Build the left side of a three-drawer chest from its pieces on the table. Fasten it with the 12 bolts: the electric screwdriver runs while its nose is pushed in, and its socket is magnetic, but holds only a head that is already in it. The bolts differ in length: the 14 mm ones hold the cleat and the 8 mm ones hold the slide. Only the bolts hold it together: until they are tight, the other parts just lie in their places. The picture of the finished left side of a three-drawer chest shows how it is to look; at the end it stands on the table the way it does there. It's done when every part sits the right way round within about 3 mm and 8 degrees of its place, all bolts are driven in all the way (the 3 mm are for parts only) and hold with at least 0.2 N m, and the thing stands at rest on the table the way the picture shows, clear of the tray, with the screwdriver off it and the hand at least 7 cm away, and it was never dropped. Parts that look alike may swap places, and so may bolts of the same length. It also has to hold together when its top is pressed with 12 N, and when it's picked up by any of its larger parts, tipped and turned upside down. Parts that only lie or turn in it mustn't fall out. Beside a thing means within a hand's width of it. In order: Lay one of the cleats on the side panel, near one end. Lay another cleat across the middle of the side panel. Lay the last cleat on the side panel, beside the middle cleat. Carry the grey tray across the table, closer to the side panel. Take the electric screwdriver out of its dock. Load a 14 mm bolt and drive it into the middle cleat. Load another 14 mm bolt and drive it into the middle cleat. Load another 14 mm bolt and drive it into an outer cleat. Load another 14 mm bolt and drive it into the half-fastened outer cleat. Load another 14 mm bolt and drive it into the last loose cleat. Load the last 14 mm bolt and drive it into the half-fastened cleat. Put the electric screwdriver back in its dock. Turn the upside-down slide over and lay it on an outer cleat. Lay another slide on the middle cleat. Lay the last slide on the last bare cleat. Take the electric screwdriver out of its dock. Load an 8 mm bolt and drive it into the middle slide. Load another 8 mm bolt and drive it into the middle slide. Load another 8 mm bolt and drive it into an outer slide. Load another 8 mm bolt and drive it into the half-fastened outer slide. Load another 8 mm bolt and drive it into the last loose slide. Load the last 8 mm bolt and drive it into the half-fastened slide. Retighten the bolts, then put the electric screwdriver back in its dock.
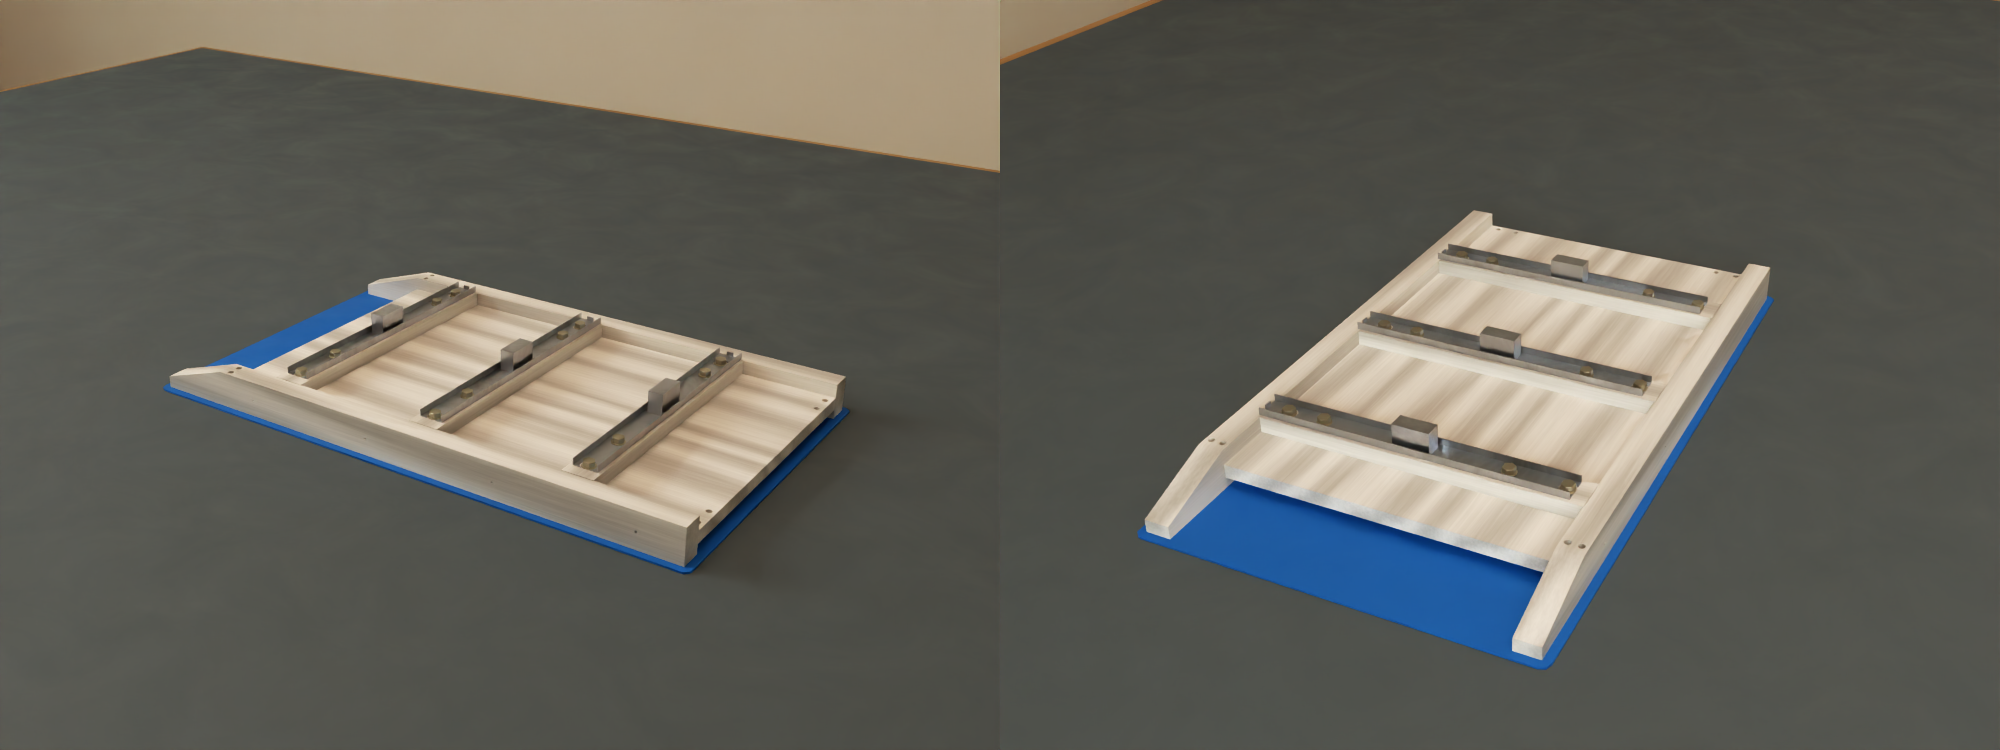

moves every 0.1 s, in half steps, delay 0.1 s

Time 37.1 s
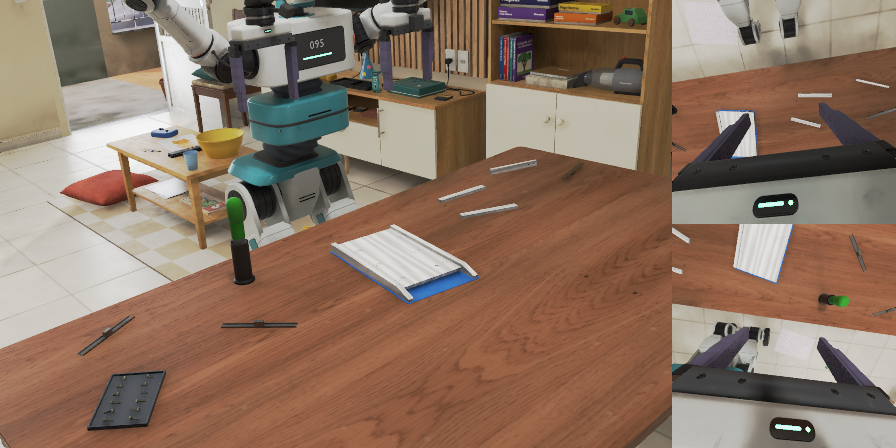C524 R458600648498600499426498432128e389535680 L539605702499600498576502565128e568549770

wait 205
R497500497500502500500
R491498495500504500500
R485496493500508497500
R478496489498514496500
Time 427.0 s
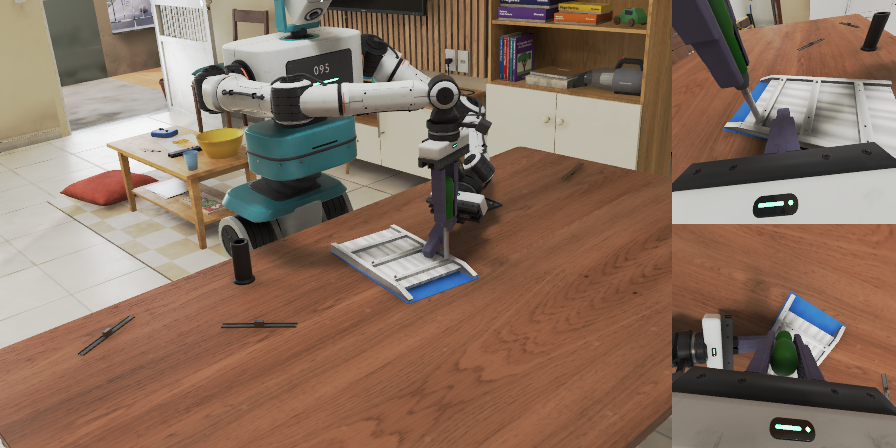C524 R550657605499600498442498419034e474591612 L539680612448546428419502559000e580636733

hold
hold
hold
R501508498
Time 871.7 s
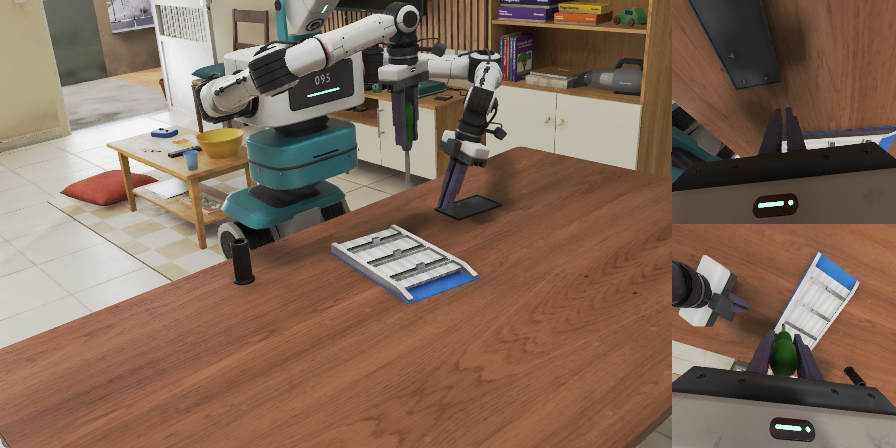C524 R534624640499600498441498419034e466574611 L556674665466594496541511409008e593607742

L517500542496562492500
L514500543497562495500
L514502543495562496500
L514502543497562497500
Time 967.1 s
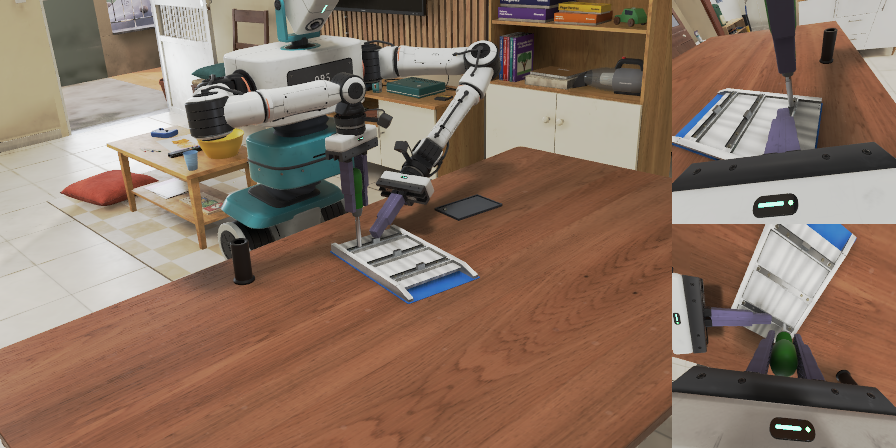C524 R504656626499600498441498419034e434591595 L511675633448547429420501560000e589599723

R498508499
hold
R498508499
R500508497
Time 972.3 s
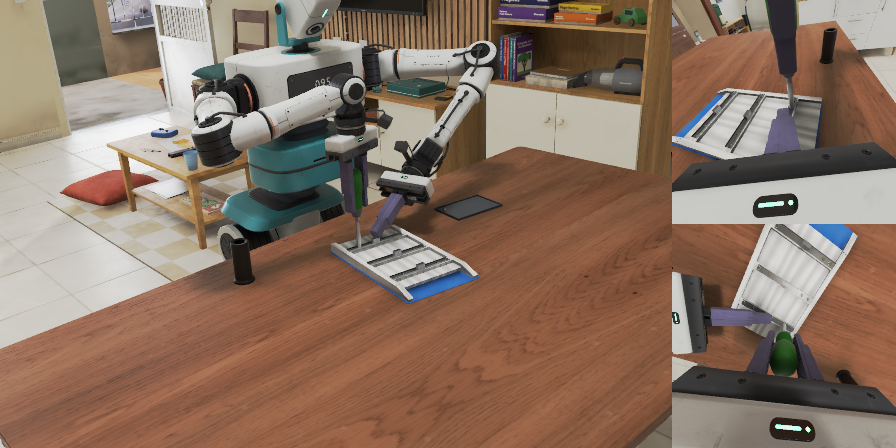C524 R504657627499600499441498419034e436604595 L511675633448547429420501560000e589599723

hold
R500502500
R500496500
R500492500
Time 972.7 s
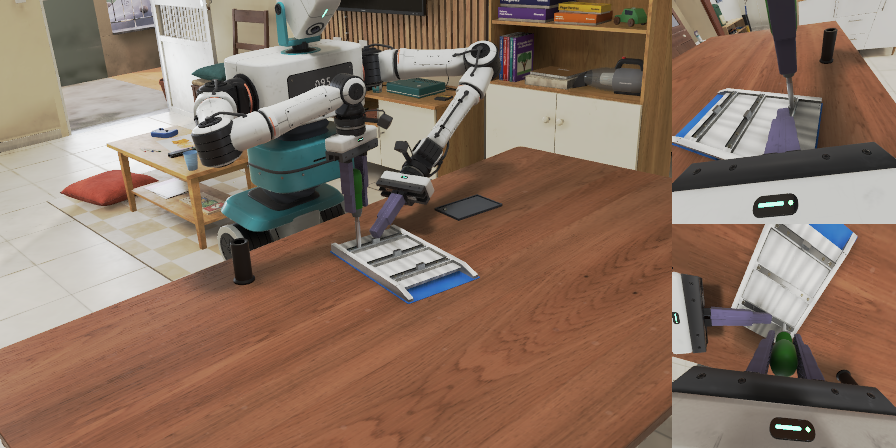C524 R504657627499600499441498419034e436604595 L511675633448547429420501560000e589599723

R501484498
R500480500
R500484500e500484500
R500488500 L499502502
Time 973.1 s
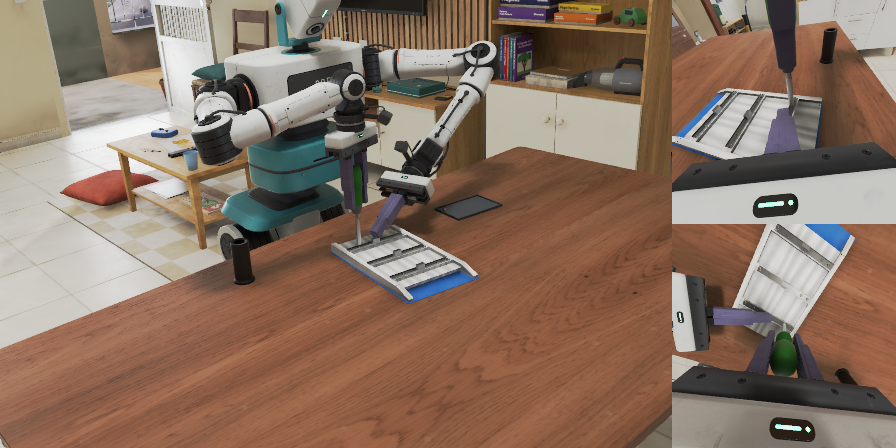C524 R504654627499600499441498419034e436603595 L511675633448547429420501560000e589599723

L499492502
L500484500
hold
L500496500
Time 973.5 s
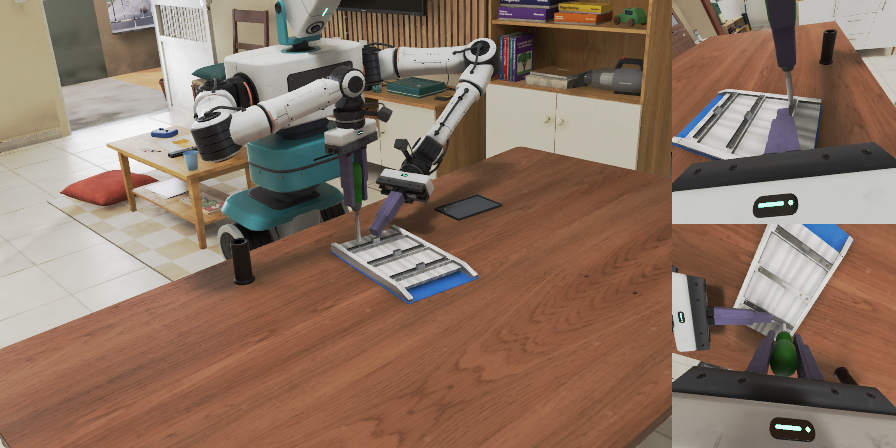C524 R504653627499600499441498419034e436601595 L511673633448547429420501560000e589597723

hold
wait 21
L500498500
L502488501
R500496500 L503480503498502496500
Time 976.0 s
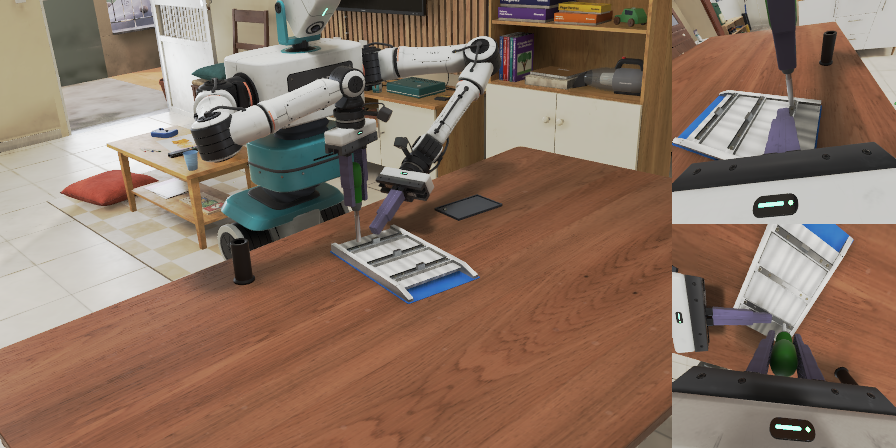C524 R504653627499600499441498419034e436601595 L511673633448547429420501560000e589596723

R500488500 L506480508493512484500
R501478498e502482501 L510486516487520471500
R509464502e507462504 L516494521481528463500
R519452508e519450508 L515500523479534459500
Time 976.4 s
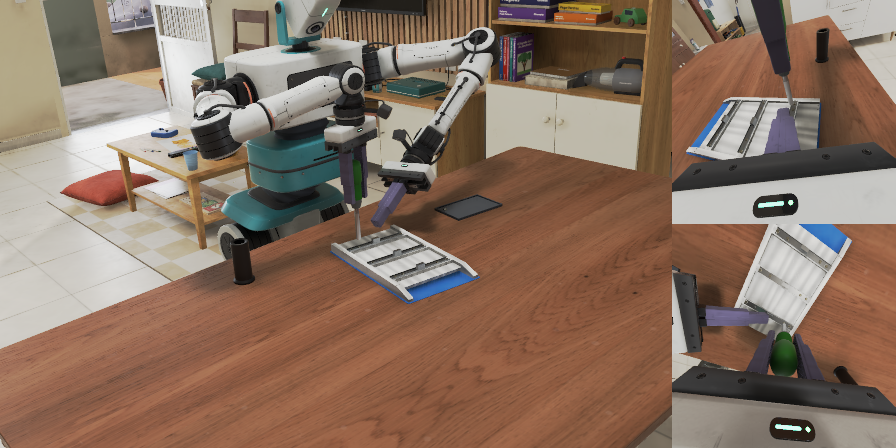C524 R504651626499600499441498419034e436600595 L513669635448550431426514565000e588589724

R539446519e540448515 L518502522479536457500
R554446526e555440522 L516502524479538457500
R563448531 L519502524478538458500
R569450533 L521504525478538458500
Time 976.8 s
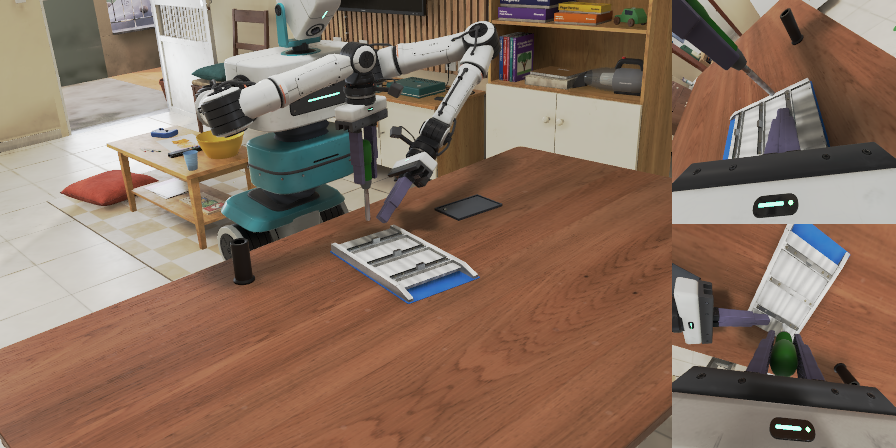C524 R511640630499600499441498419034e444588598 L517669640447556436455546577000e590588730

R567452532e565462538 L520506527479540459500
R564454532e554446545 L517504527478542461514
R557460529 L517502527477542462507
R546468523 L520502527478544464500
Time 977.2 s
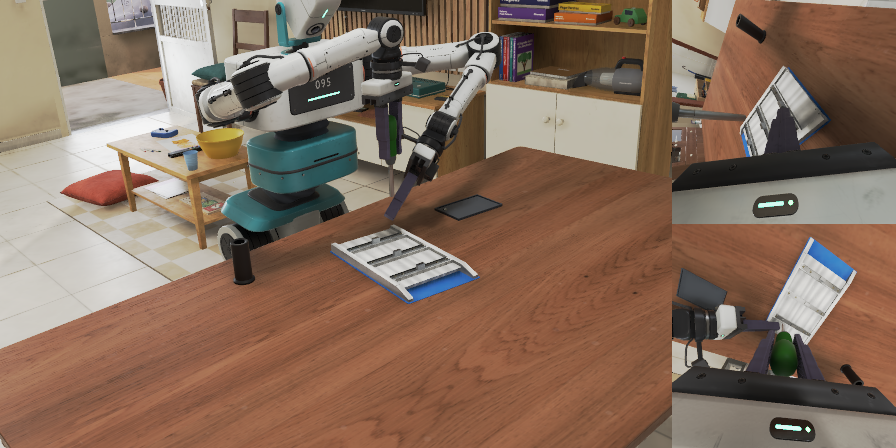C524 R526629637498600499441498419034e459578606 L521670645447562442497567574000e593597741

R530478514 L521502525478544464500
R518486507 L519502524478546464500
L518502522478546467500
L521502522480546468500e500500513
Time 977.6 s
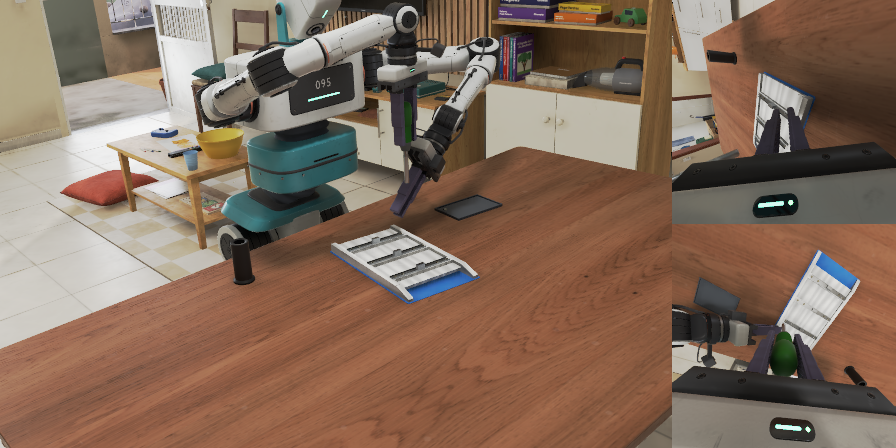C524 R534624641499600499441498419034e465575612 L526671651447568449539573556014e594600747

R500498500e499494502 L521502525480548468500
L518502525479550469500
L518504525477550471500
L521504525477550471500
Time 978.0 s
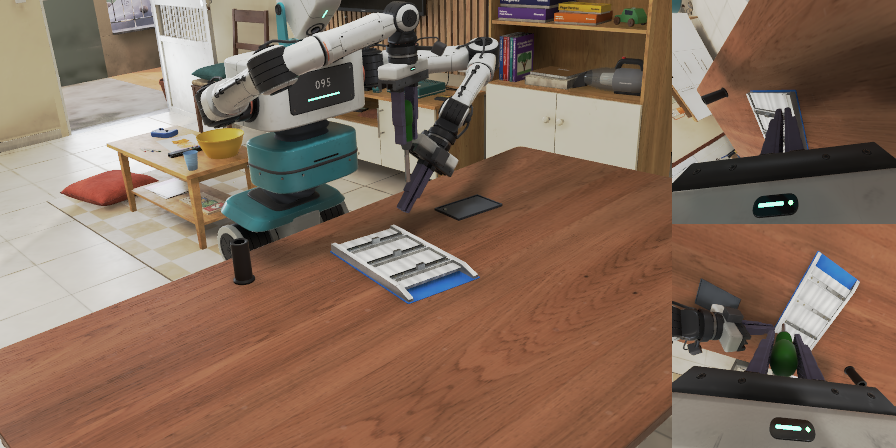C524 R534624641499600499441498419034e465574612 L530671656446573458571566524004e594600750

L522504526479552472500
L521504528480552473504
L521502525480552473500
L519502524481552476500e499494504
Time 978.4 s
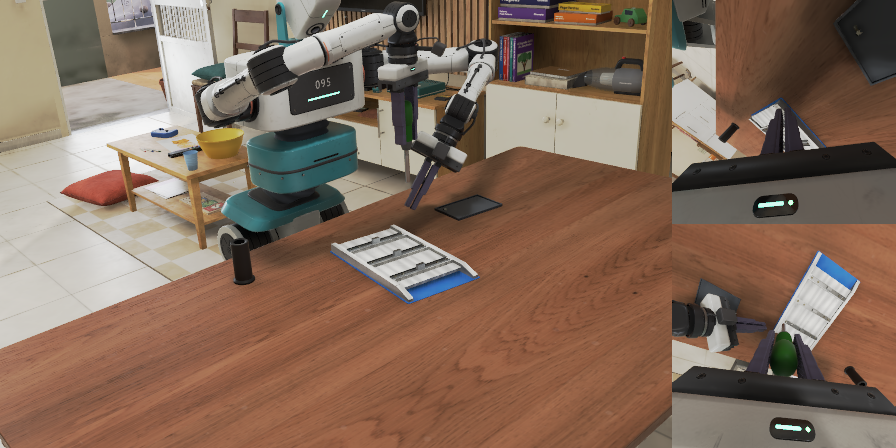C524 R534624641499600499441498419034e465574612 L535672662447578466585550483004e594602754

L518502525482554478500
L520500527481554479505
L521502525481554479500
L520504527483556480500
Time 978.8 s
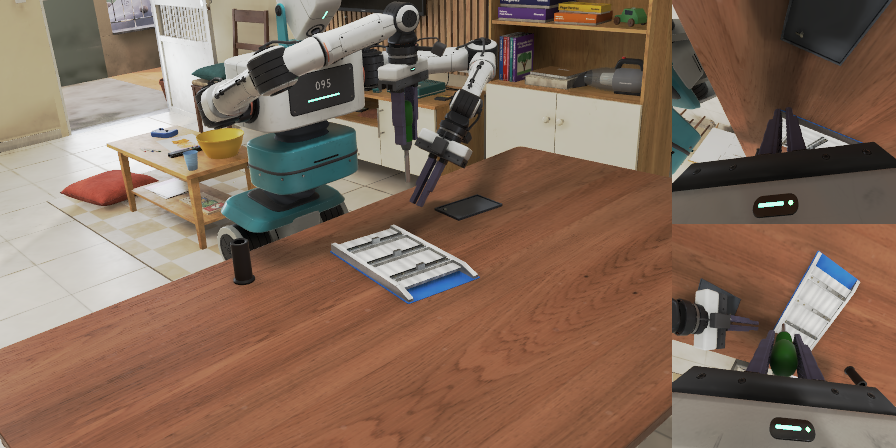C524 R534624641499600499441498419034e465574612 L539672668449583475576530443008e594602755

L518502525481556482500e500496503
L520500527482556485500
L521500525482558485500
L521502525483558486500
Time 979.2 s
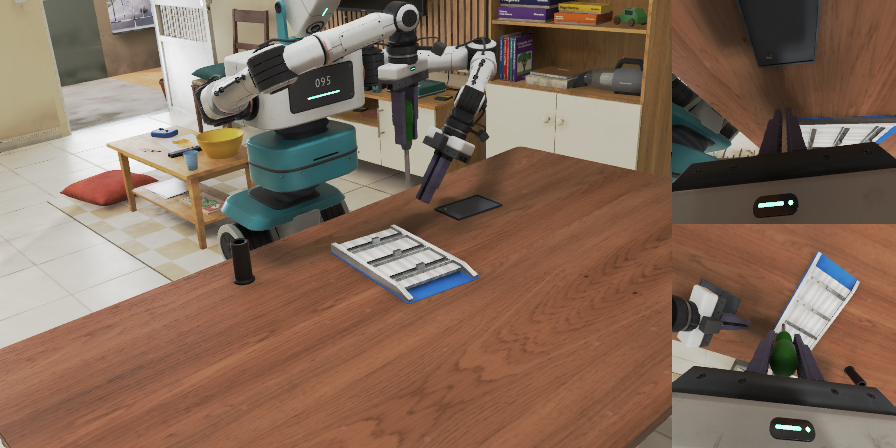C524 R534624641499600499441498419034e465573612 L544672673452586484548510413008e594601756

L519502524485558487500
L518502525485558487500
L518500525485558490500e499494502
Re502504501 L521500525484558492500
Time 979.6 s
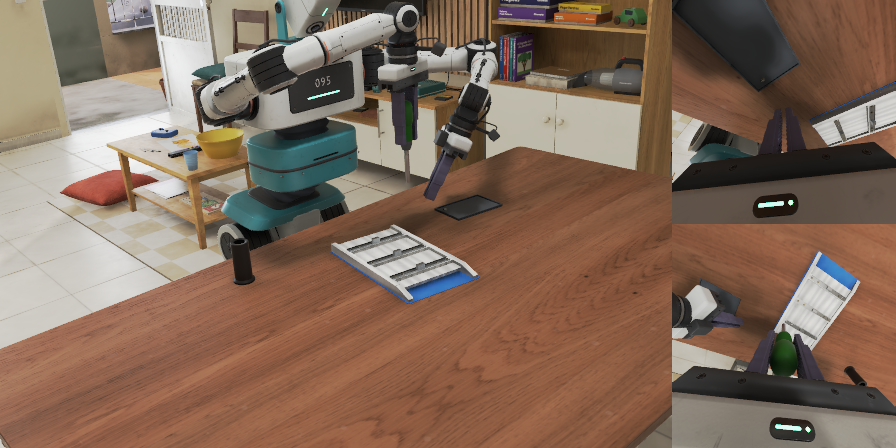C524 R534624641499600499441498419034e465573612 L548673679456590494505496400008e594602757

L521502525485560493500e500498500
Re501508506 L521502525487560494503
L521498525487558494500e500494500
L520504527488556495500
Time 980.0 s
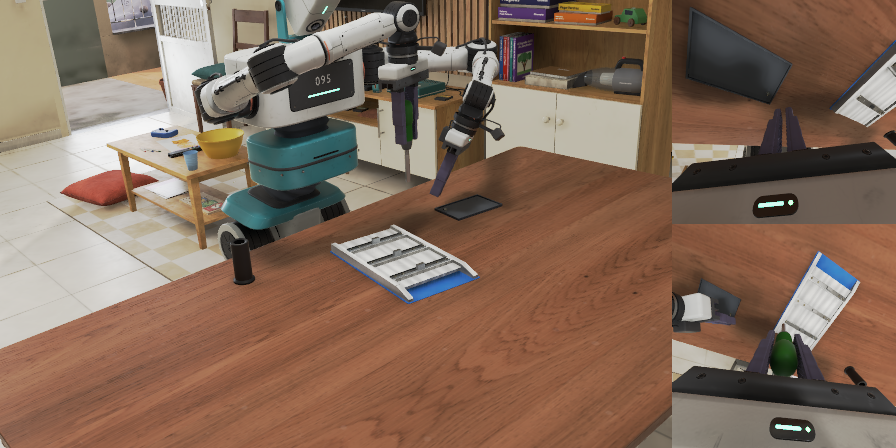C524 R534624641499600499441498419034e465573612 L553673684460592502461485409008e593603757

L517510520490548497500
L513522516493536499500
L509522508496518499500
L502520504
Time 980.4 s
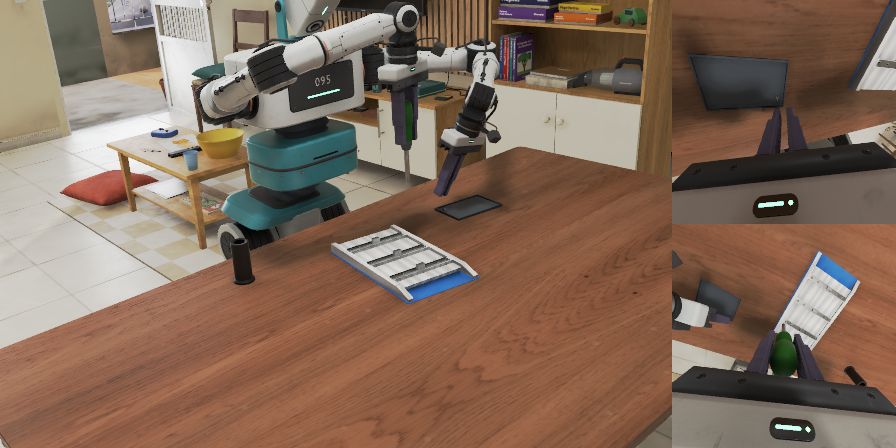C524 R534624641499600499441498419034e465573612 L556674688464593508433480428011e593603758

L499512502500500500500
hold
hold
L500500500
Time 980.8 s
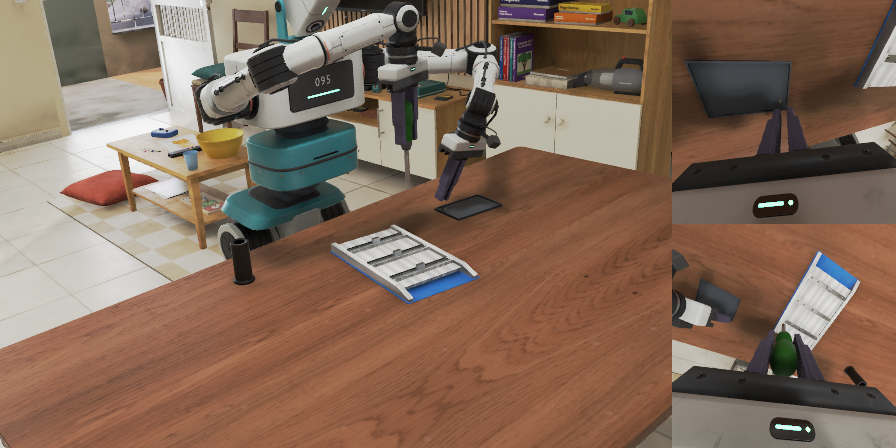C524 R534624641499600499441498419034e465573612 L557678689464593509429480432011e593604758

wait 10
L500500500500500500496
hold
hold
hold
hold
hold
L500504500500504500500
L499510502500508500500
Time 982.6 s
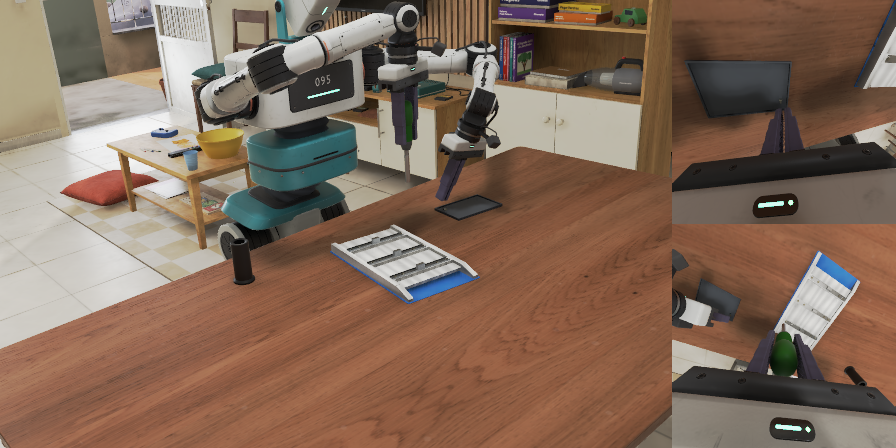C524 R534624641499600499441498419034e465573612 L557678689464593509430480432004e593604758

L500516503500512500500
L500518503500514500500
L500518503500512500500
L499514502
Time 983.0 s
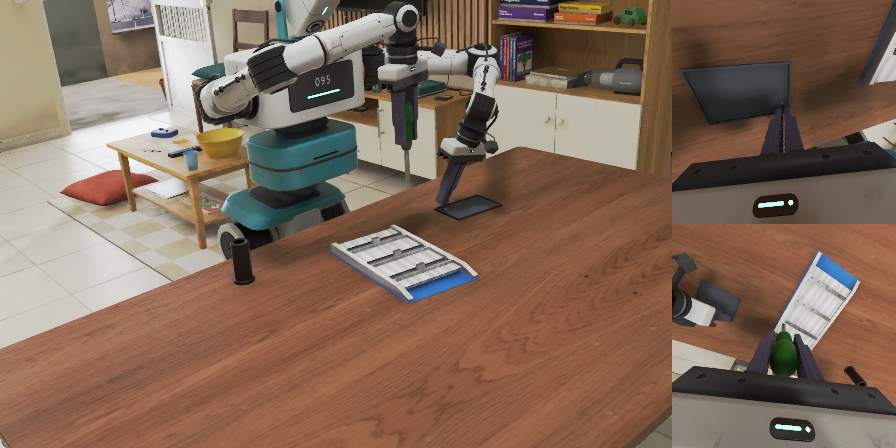C524 R534624641499600499441498419034e465573612 L557681689465593512424479438004e593606756

L500510500
L500508500
hold
L498502499
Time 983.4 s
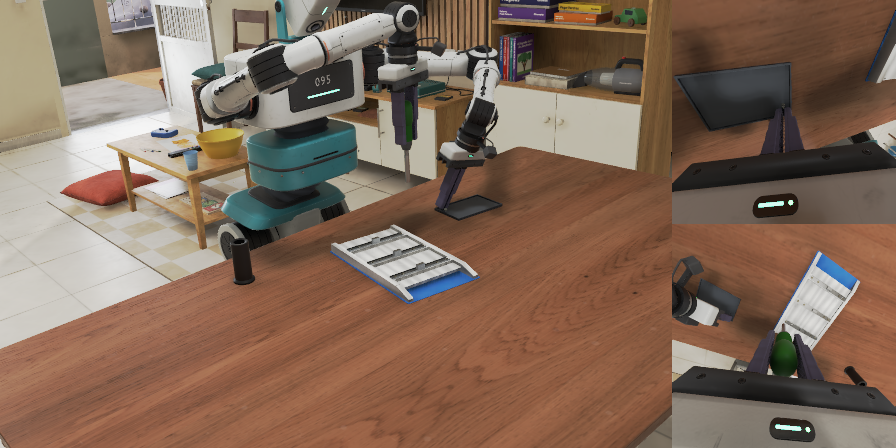C524 R534624641499600499441498419034e465573612 L557683690465593513423480440004e593607755

hold
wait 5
L498502499501500498500
L498502499504500495500
L498502499506500492500
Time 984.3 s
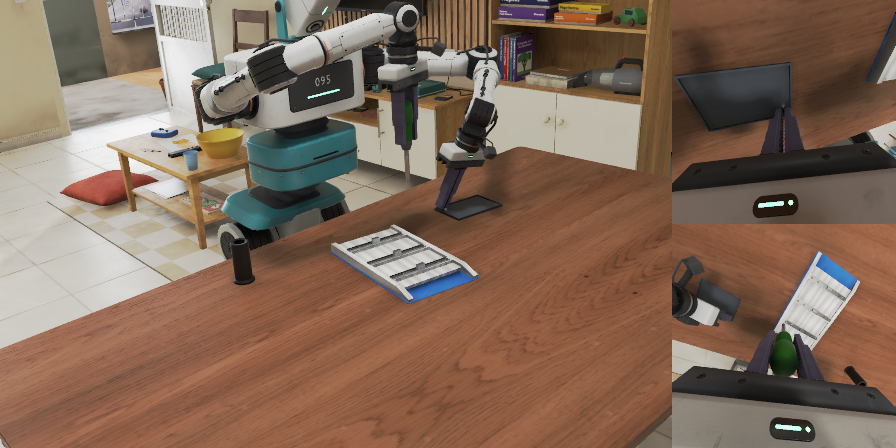C524 R534624641499600499441498419034e465573612 L557684689466593513422481440004e594607754

L500502500506500492500
L500502500504500493500
L500502500505500491500
L500502500506500492500
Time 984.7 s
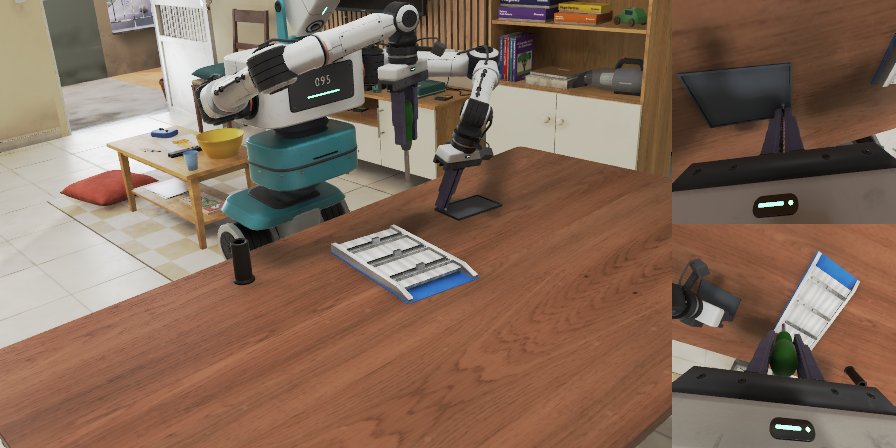C524 R534624641499600499441498419034e465573612 L557684689472594517422488439004e594606751

L500502500506500492500
L500502500506500492500
L500502503506500492500
L500502503505500494500
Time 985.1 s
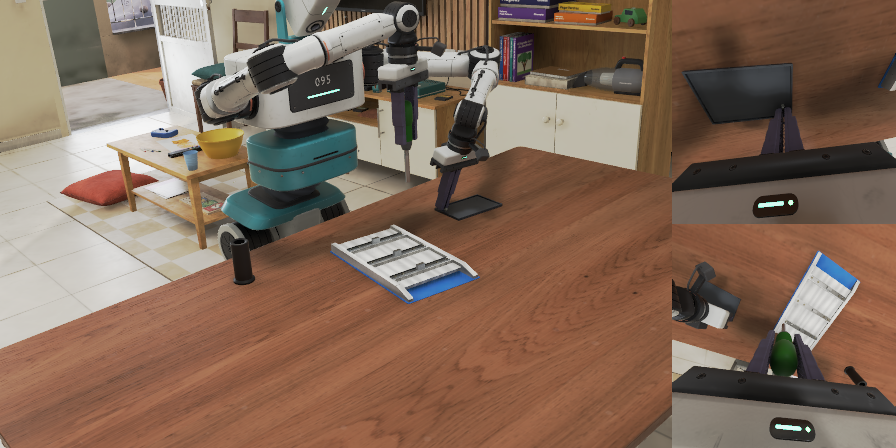C524 R534624641499600499441498419034e465573612 L557684689478595522421496439004e594605746

L500500503504500495500
L502500501504500495500
L504500498
L505500494
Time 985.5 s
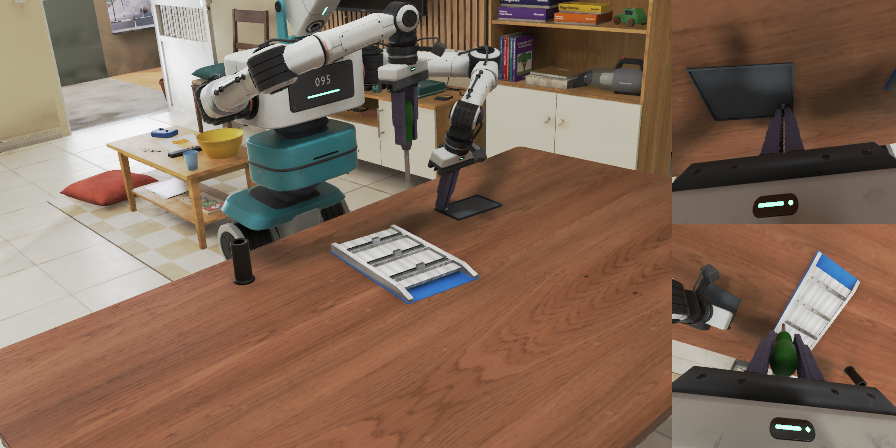C524 R534624641499600499441498419034e465573612 L557684690482595525421501439004e593605744

L506500492
L504500493498500499500
L503500497495500496500
L501500498492500494500
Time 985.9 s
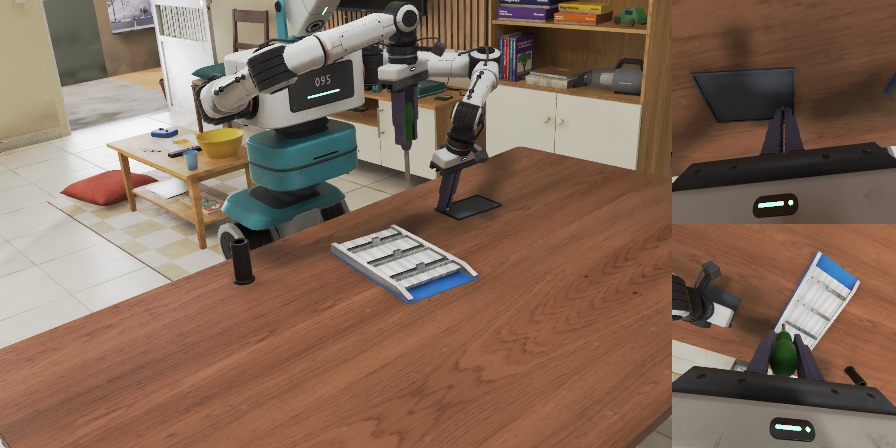C524 R534624641499600499441498419034e465573612 L558684688483595526421502439004e593605743

L500502500489500491500
L500502500486500489500e502490523
L501502498483500486500
L501502498482500485500
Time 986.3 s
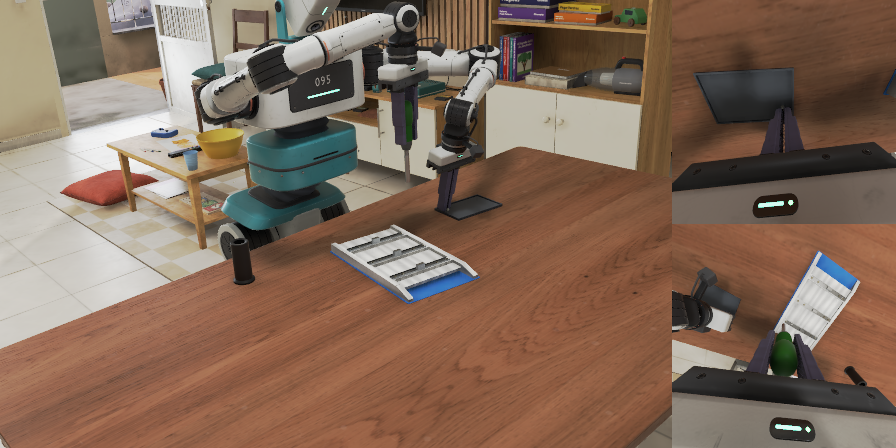C524 R534624641499600499441498419034e465573612 L558684688489598518421502439004e594604746

L500502500482500488500
L499500502485500490500
L499500502491500492500
L500502500494500495500
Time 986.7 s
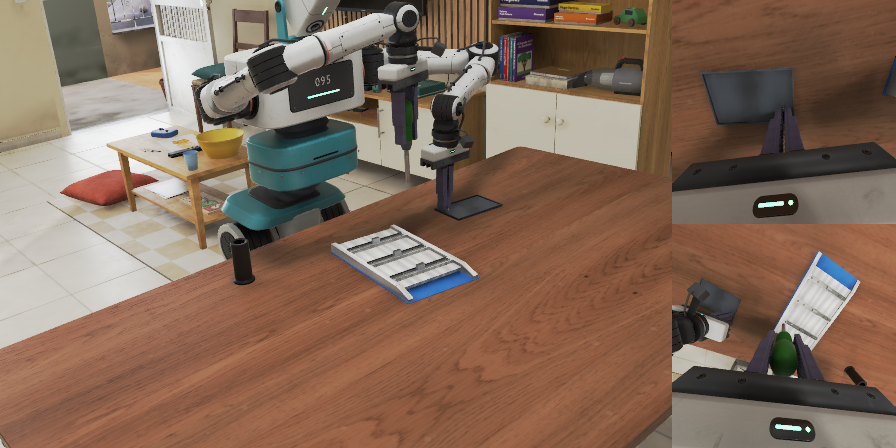C524 R534624641499600499441498419034e465573612 L558685688498600506421502438004e594603752

L501502498
L503502500
L501502498
L500504500
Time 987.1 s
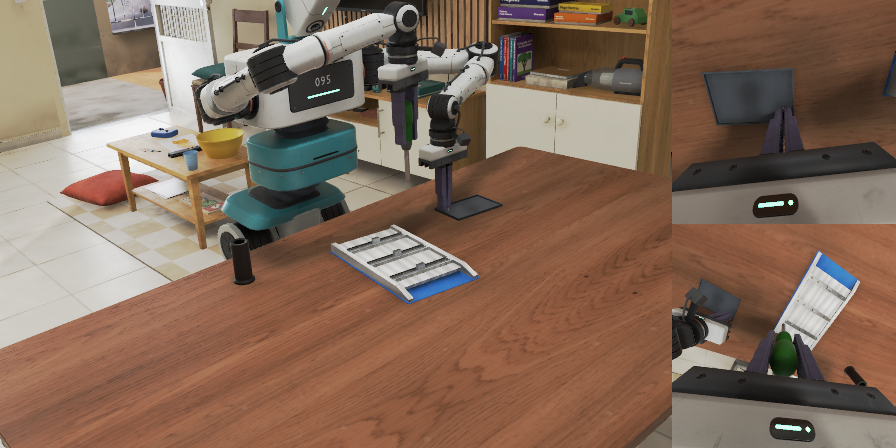C524 R534624641499600499441498419034e465573612 L558685688501600502421502438004e594604753

hold
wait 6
L500504500500500500497
hold
hold
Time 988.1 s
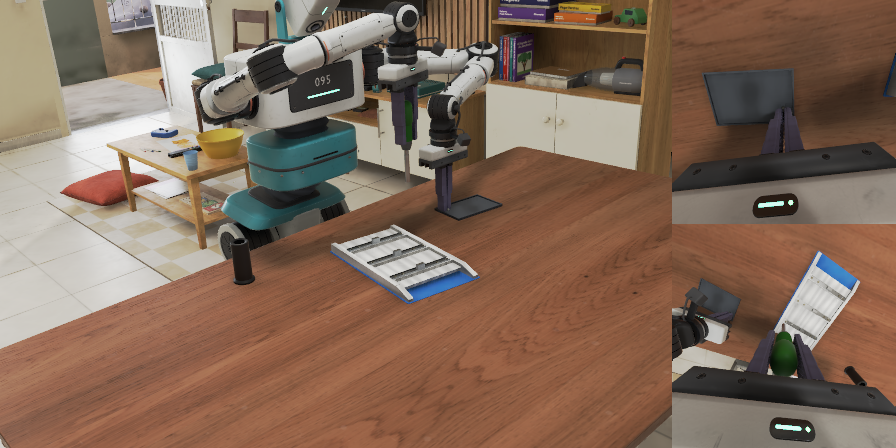C524 R534624641499600499441498419034e465573612 L558685688501600502421502438004e594604753

L500504500500500500508
L500504500500500500497
hold
hold
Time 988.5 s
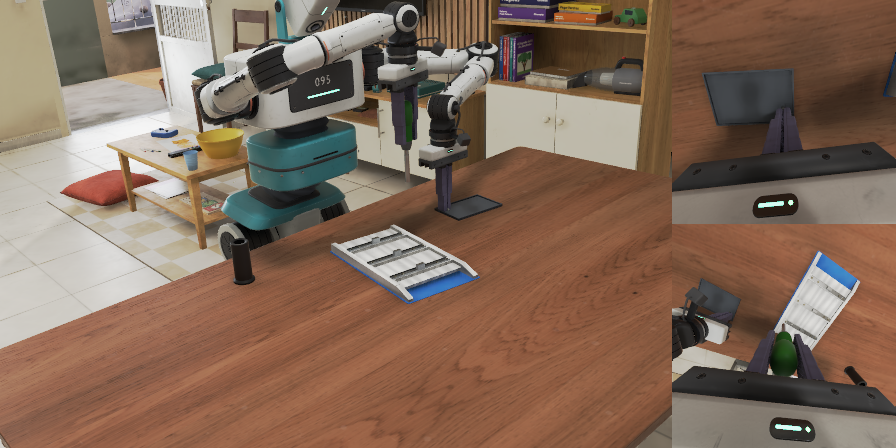C524 R534624641499600499441498419034e465573612 L558685688501600502421502438002e594604753

L500504500500500500508
hold
hold
hold
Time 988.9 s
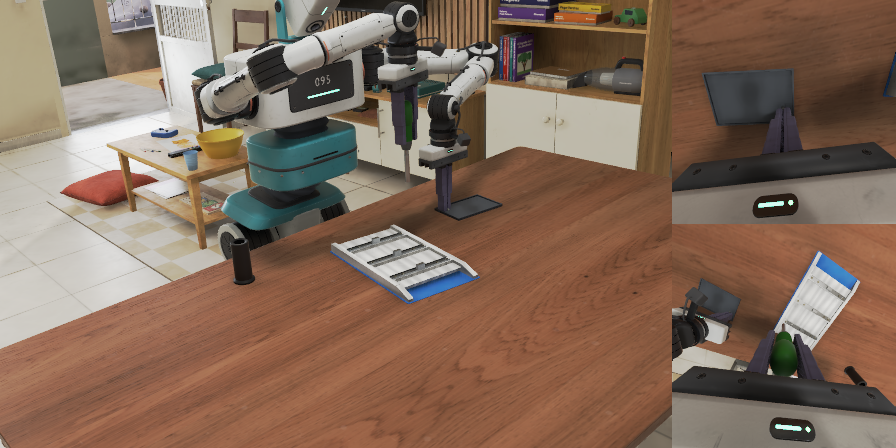C524 R534624641499600499441498419034e465573612 L558685688501600502421502438002e594604753

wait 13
R502500501 L500500500500500500490
R506498505 L498492499
R514498511 L497476500
R523498522 L500452500499494502500
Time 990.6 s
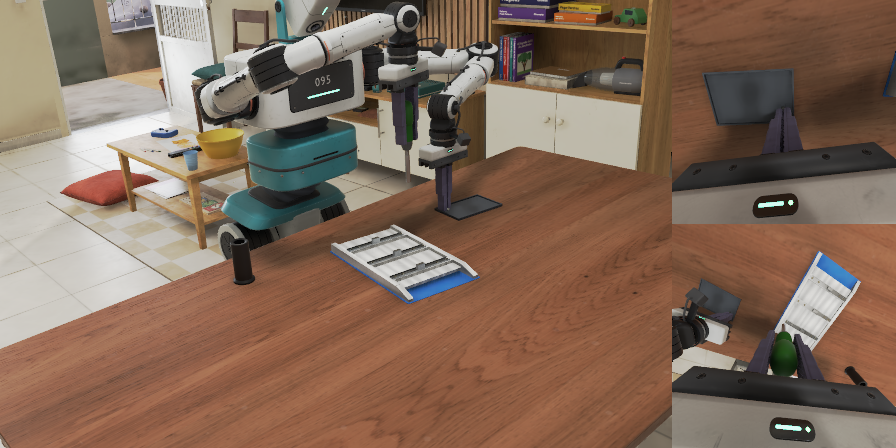C524 R534624641499600499441498419034e466573612 L558684688501600502421502438002e594604753

R531502528 L500438497497486503500
R537512533 L498452493495466506500
R539524532 L496474489491448511500e498490524
R529534524 L497490487490440515500
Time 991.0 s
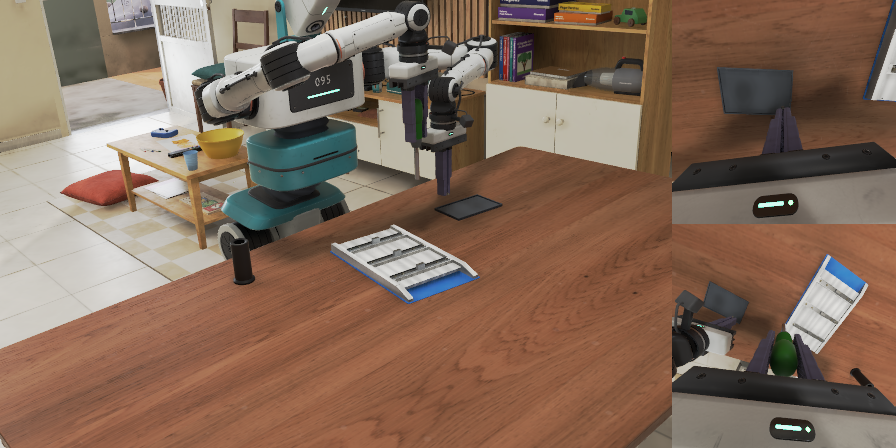C524 R540625646499600499441498419034e473573617 L558674687500600500427500432002e594600756

R516540516 L497496487490440515500
R505532507 L497496487492440516500
R502518501 L496496489493440518500
L495496488495440519500
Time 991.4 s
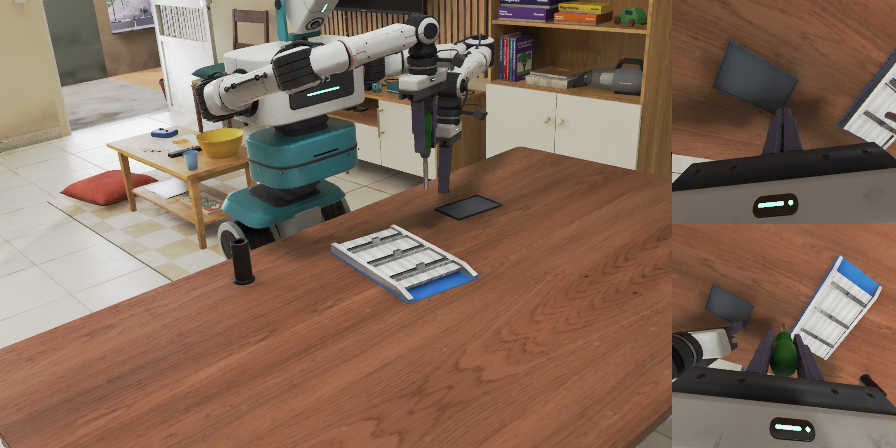C524 R545633650499600499441498419034e477576619 L558672685491599490465488407002e593600763

L496494486496442520500
L497494487497442523500
L497494487498442524500
R499500502 L495496488498442524500
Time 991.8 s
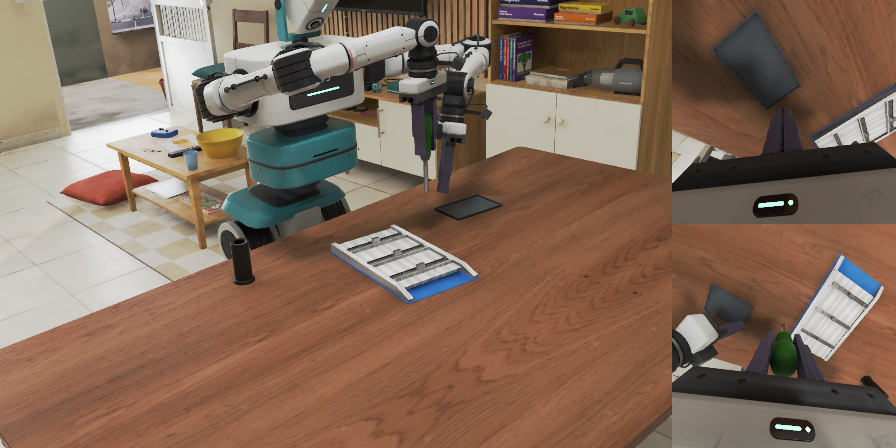C524 R545634650499600499441498419034e477577619 L557671682481596479518483403002e592602768

L495496488500442526500
L496494489500444528500
L497494487501446530500
R500498500 L497496487503446531500
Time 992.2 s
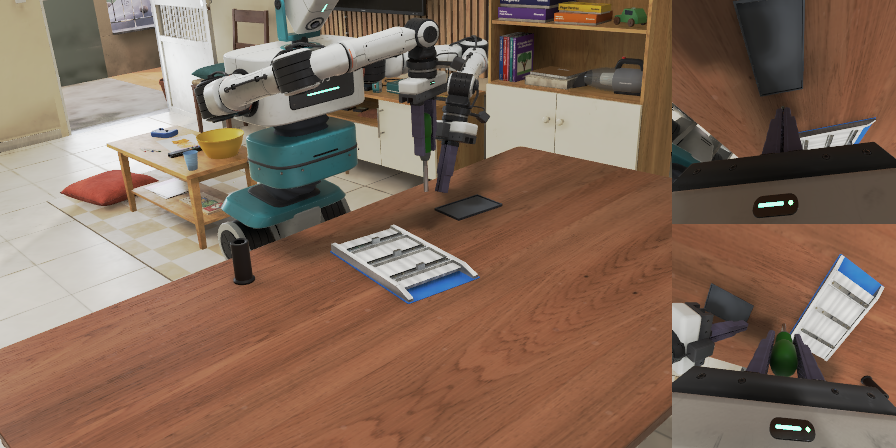C524 R545634651499600499441498419034e476577619 L556670679474591469561491421002e590603774

L495496488504446532500
L497494487505448535500
L497494487506448536500
L497494487508450538500
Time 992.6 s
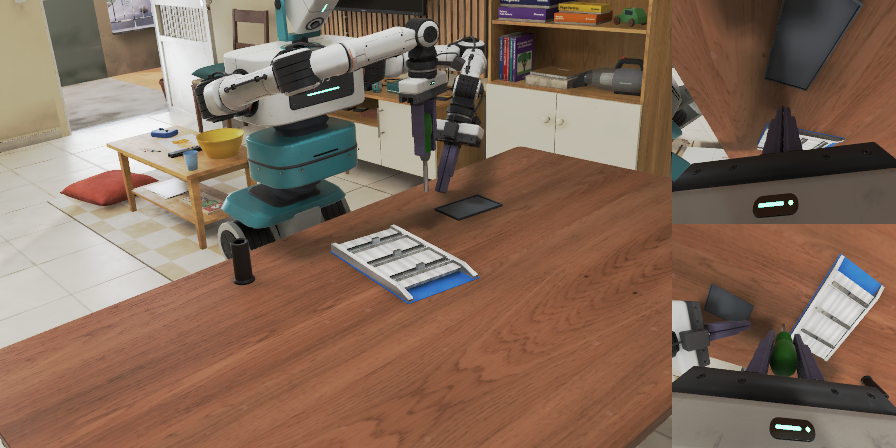C524 R545634651499600499441498419034e476577619 L555669677466585459587512452002e588604778

L496494489508452538500
R500498500 L496492486508452538500
L497492487509452539500
L499492489512454541500
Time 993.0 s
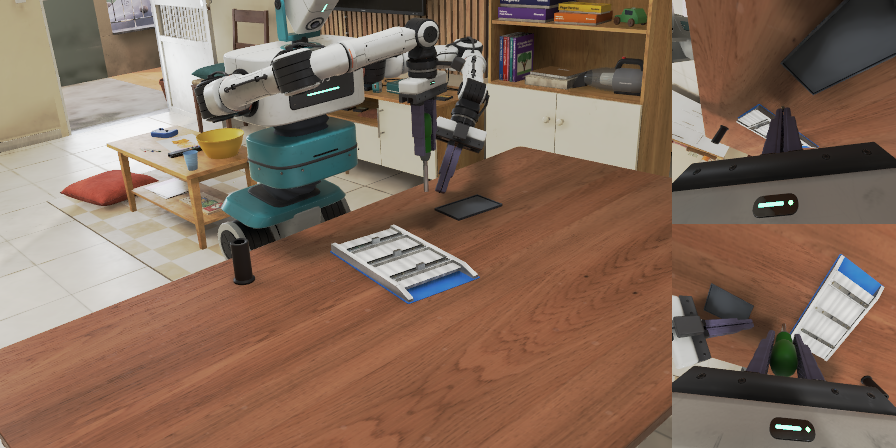C524 R545634651499600499441498419034e476577619 L554667674460577450591540489002e587605781

L496492489511456543500
L495494488511458543500
L496494489513458544500
L496494489514458546500
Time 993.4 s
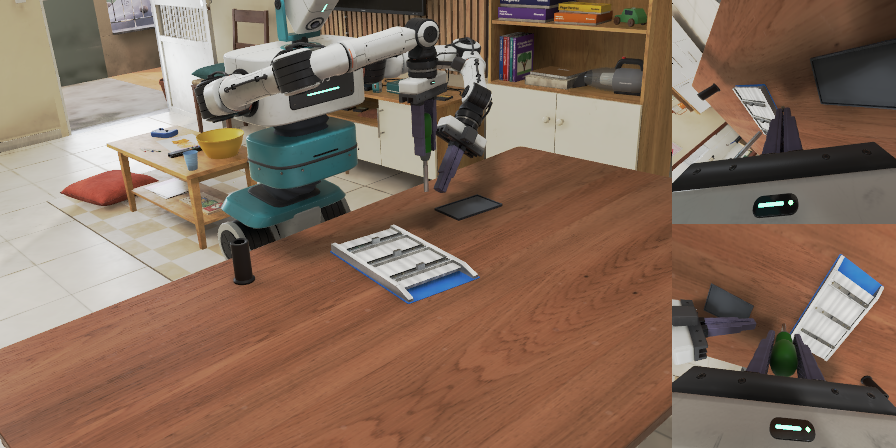C524 R545634651499600499441498419034e477577619 L554666672455569443575564519002e586605783

L498492490516460547500
L498492490517464548500e502496501
L496492489515466548500
L496492489516466550500
